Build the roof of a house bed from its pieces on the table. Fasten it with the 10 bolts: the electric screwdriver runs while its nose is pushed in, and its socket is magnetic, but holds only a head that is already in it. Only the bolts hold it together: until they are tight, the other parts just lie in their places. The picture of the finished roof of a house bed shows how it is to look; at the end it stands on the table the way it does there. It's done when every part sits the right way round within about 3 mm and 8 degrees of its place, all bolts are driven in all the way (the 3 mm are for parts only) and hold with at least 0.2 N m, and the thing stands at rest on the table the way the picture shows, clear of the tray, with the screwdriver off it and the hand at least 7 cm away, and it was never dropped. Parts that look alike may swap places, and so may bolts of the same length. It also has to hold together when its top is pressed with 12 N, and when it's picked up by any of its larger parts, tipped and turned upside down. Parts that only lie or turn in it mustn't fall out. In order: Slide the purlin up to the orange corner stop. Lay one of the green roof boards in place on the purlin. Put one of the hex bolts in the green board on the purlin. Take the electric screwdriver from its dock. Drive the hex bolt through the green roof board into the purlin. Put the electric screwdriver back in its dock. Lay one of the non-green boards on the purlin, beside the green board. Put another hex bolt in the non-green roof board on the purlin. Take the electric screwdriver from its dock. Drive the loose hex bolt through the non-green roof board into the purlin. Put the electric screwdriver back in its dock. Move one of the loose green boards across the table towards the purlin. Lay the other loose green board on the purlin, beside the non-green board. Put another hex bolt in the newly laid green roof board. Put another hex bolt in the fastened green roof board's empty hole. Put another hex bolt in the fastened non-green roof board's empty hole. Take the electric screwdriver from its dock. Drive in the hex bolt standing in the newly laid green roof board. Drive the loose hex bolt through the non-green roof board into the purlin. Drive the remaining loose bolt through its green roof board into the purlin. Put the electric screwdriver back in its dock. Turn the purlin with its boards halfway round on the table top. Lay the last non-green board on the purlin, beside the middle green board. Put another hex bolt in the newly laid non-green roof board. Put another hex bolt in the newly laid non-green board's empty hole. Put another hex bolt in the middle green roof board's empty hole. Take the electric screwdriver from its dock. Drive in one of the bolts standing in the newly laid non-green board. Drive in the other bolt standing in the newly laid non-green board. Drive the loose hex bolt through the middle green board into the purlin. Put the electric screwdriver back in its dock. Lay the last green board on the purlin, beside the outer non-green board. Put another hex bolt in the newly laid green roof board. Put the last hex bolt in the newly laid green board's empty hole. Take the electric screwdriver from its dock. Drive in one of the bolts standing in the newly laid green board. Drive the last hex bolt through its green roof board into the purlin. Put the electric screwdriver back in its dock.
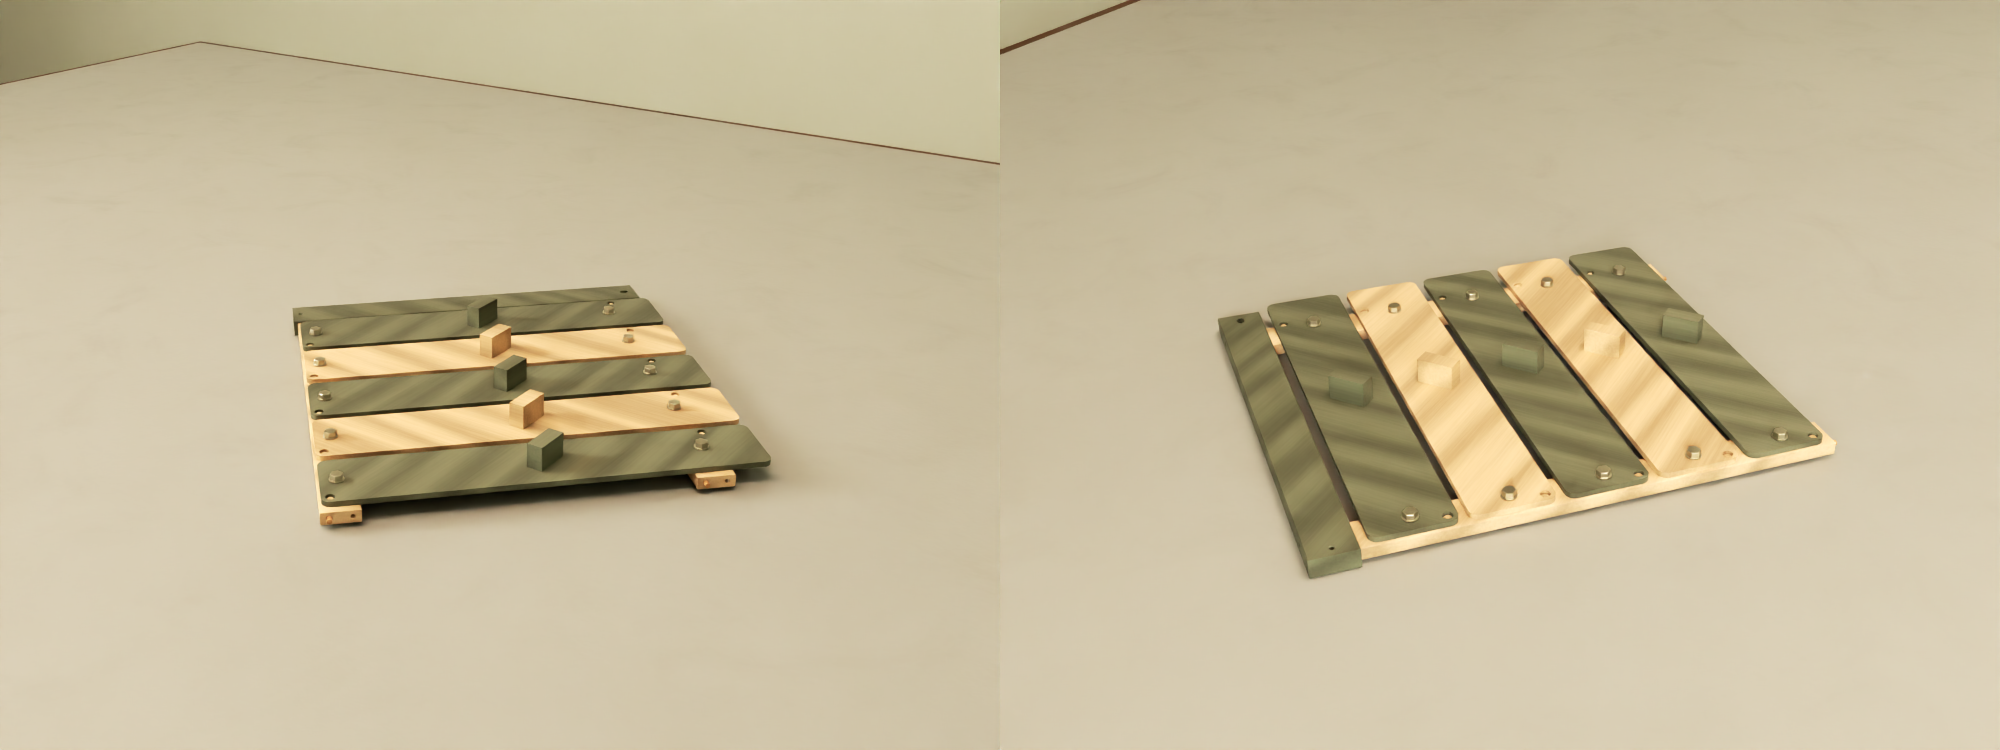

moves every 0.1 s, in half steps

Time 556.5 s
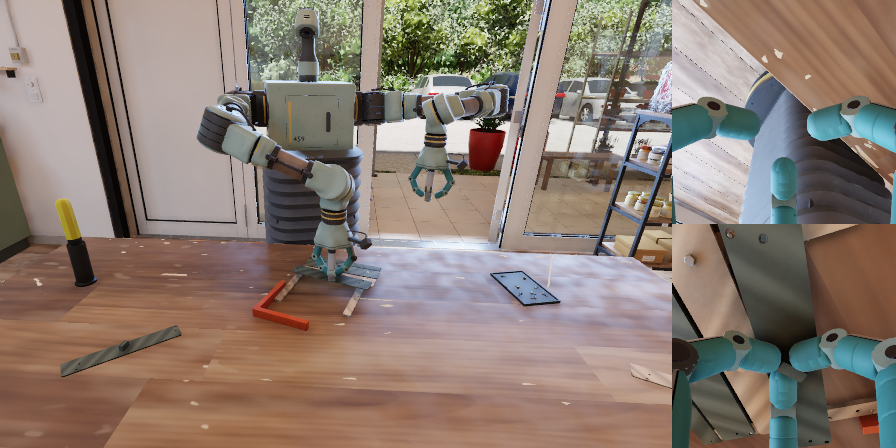C523 R500622454500600500410500457007t500489632i511506633m490505633e436535467 L566586504501600500469500405034t500525632i522487633m478487633e617522552

R498512504
R497506502500500500500
hold
R498498501
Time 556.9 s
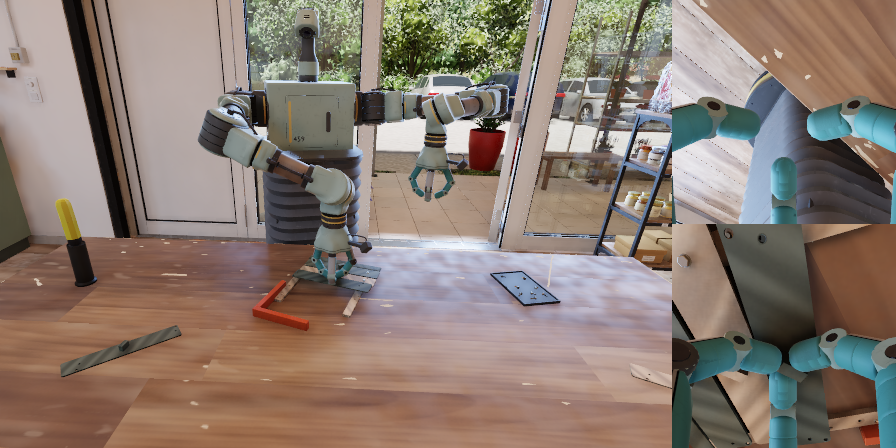C523 R500624455500600500410500456007t500489632i511506633m490505633e436536467 L566585504501600500469500405034t500525632i522487633m478487633e617522552

Rt500501500
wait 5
Ri497499499
hold
hold
hold
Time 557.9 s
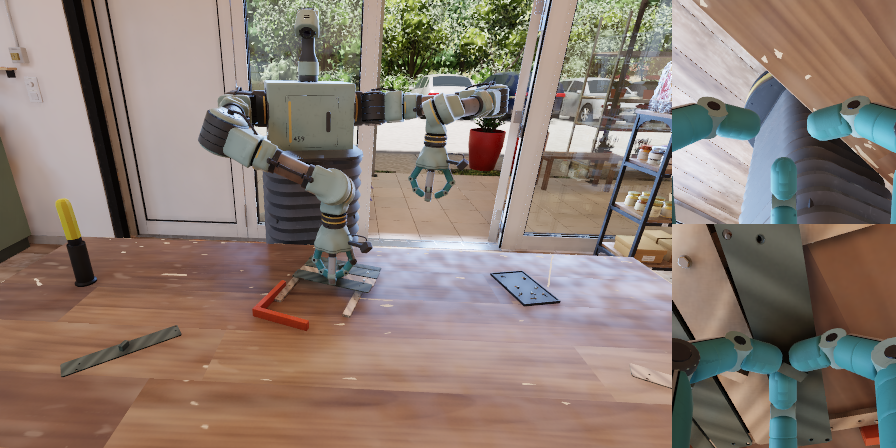C523 R500624455500600500410500456007t500490632i511506633m490505633e436536467 L566585504501600500469500405034t500525632i522487633m478487633e617522552

hold
hold
hold
hold
hold
Ri497499498
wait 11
R498496501500498500500
R498496501498496501500
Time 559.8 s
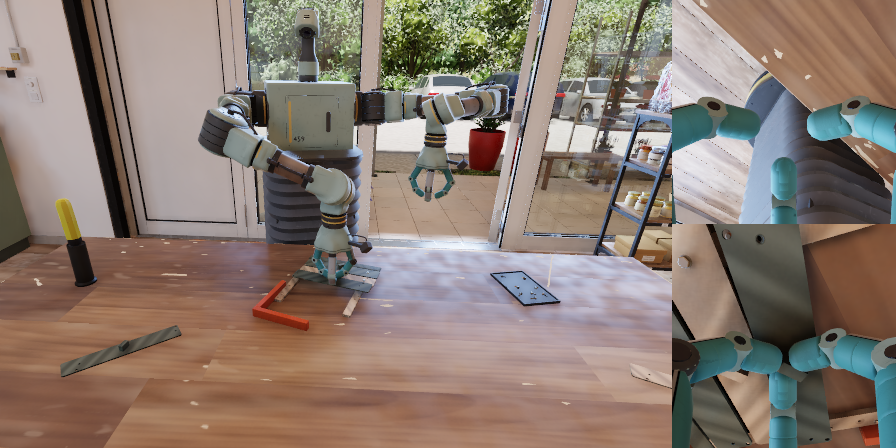C523 R500624455500600500410500456007t500490632i511506633m490505633e436536467 L566585504501600500469500405034t500525632i522487633m478487633e617522552

R498496501499494503500
R499498503499494503500
R499498503501494502500
R498498504501494502500
